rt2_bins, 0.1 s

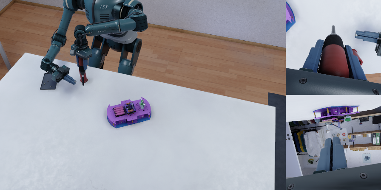R 496 57 95, 1 97 -25, -100 -1 -8, 2. L 495 152 266, 16 -1 -99, -10 -99 0, 35. Base. Camera 1404 1029 1378, -59 -32 -74, -48 88 0

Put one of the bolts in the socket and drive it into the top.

0 129 131 129 130 132 123 255 130 114 131 129 137 129 255 128 128 128
